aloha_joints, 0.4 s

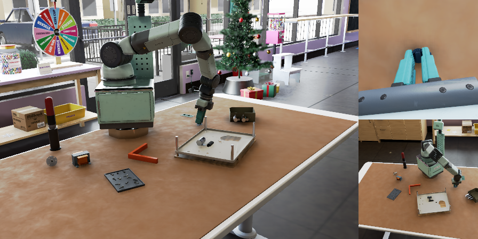R joints -65 68 40 110 -55 38 80, -82 351 21, -13 -22 -97, -86 50 0, 17. Camera 1654 178 572, -95 4 -30, 5 100 -2
[-1.131, 1.191, 0.707, 1.922, -0.959, 0.657, 1.400, 0.18]

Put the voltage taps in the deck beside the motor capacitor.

[-1.127, 1.195, 0.712, 1.911, -0.959, 0.674, 1.376, 0.18]
